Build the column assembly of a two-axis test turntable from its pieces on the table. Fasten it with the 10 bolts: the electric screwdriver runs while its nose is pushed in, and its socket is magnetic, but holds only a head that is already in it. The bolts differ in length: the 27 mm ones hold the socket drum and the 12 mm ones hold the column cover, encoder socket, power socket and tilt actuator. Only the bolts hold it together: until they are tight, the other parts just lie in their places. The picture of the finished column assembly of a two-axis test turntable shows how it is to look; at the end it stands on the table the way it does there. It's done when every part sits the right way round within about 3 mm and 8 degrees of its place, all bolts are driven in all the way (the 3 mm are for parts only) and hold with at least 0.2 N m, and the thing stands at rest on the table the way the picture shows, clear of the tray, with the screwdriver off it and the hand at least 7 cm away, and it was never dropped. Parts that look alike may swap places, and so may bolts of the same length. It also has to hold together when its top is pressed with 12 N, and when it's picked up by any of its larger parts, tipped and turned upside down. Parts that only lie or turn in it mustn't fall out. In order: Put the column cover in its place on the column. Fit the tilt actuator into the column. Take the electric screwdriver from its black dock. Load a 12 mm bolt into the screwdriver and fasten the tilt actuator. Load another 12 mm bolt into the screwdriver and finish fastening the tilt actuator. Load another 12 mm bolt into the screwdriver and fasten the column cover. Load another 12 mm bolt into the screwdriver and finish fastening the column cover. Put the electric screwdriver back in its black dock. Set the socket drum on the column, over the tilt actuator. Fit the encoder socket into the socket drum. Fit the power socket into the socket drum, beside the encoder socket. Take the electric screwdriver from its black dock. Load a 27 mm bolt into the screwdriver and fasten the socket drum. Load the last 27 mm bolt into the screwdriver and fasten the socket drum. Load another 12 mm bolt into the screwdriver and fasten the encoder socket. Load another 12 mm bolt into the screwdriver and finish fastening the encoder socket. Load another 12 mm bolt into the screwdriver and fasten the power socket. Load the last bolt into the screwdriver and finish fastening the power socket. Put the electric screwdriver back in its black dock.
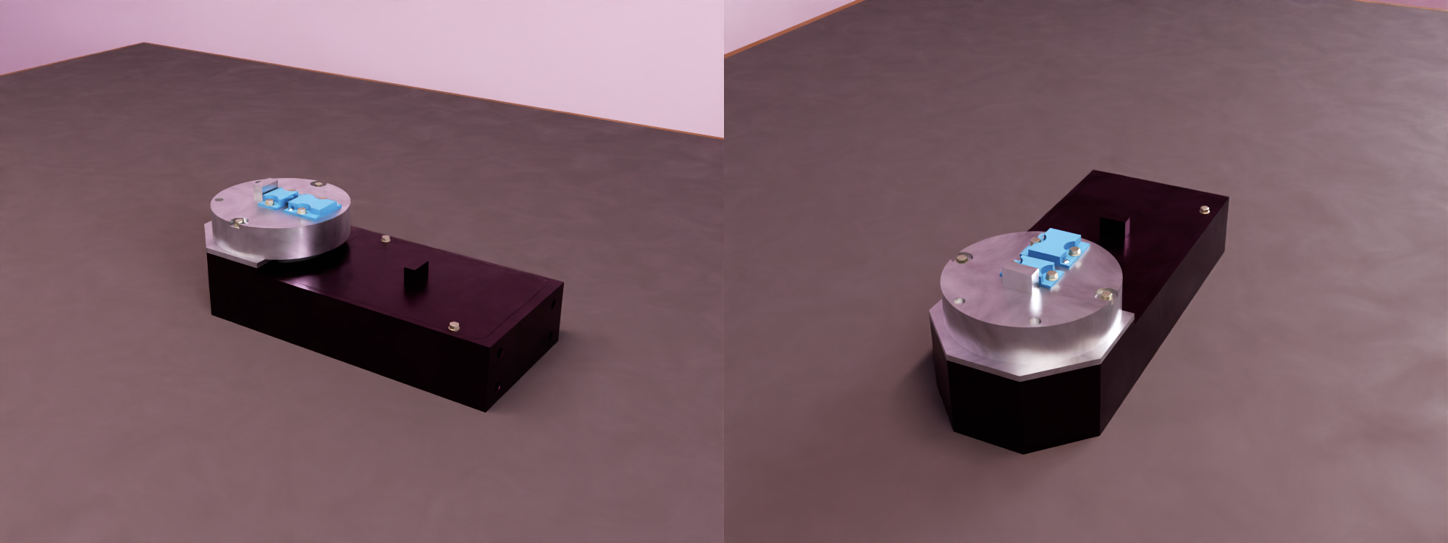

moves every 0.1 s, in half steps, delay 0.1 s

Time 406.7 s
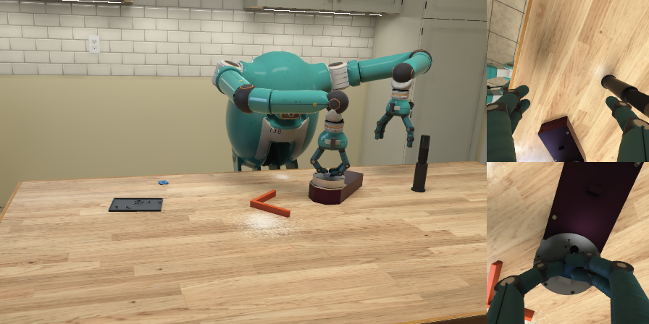C516 R576610609500600505599501483003t500488629i512505629m488510631e510557641 L643591664499600500556500417116t500567645i512434647m488434647e681526728

hold
Rt500503499m500497499
hold
hold
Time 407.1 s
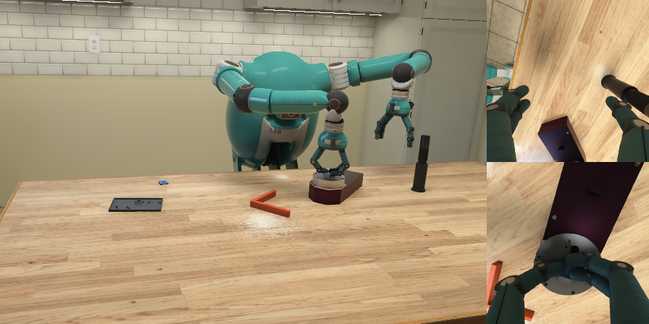C516 R576610609500600505599501483002t500488629i512505629m488509631e510557641 L643591664499600500556500417116t500567645i512434647m488434647e681526728

Ri500499500
hold
hold
Rt500504499
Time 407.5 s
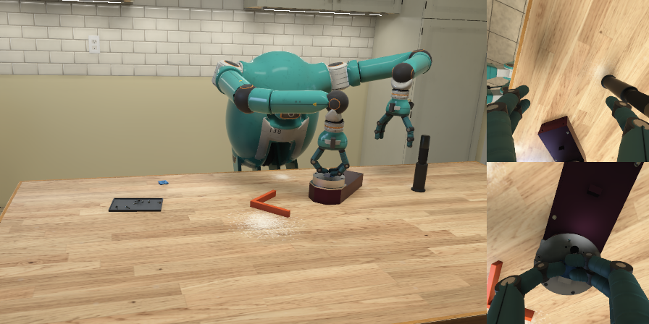C516 R576610609500600505599501483001t500488629i512504629m488509631e510557641 L643591664499600500556500417116t500567645i512434647m488434647e681526728

R500500500
R500498500t500502499i500501500m500498499
Rt500500499m500499500
Rt500498500i500502500m500501500
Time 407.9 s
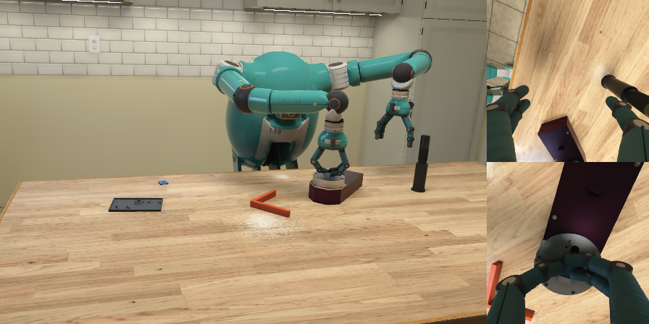C516 R576610609500600505599501483001t500489630i512505629m488509631e510557641 L643591664499600500556501417116t500567645i512434647m488434647e681526728

Rt500497500i500503500m500503500
Rt500497500i500504500
Rt500499500i500503500m500503500
hold
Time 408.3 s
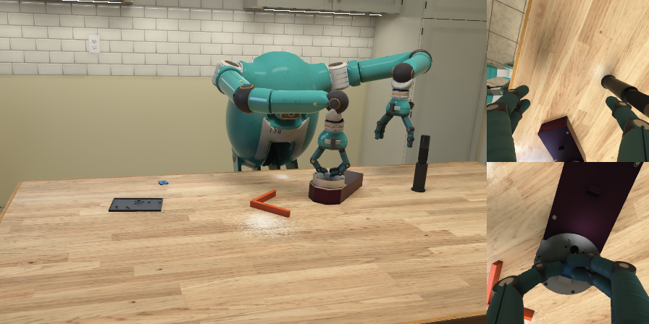C516 R576610609500600505599501483007t500486629i512508629m488512631e510557641 L643591664499600500556500417116t500567645i512434647m488434647e681526728

Ri500503501
Ri500503501
Ri500503501
R500498500
R500496500
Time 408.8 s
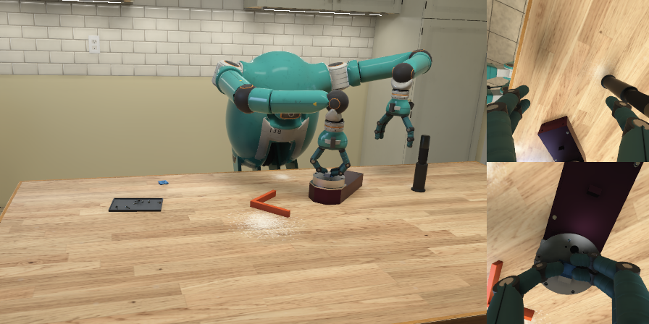C516 R576610609500600505599501483009t500486629i512511630m488513631e510557641 L643591664499600500556500417116t500567645i512434647m488434647e681526728

R500492500
R500486500
R500484500t500494500i500507500m500506499
R500484500t500486500i500516500m500515499
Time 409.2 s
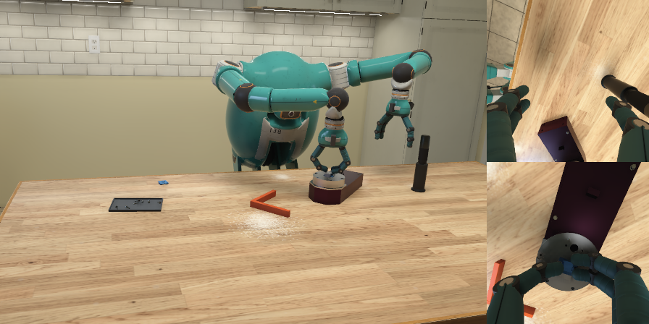C516 R576607609500600505599501483009t500486629i512512630m488513631e510556641 L643591664499600500556501417116t500567645i512434647m488434647e681526728

R500486500t500484501i500517500m500516500
R500490500t500488501
hold
hold
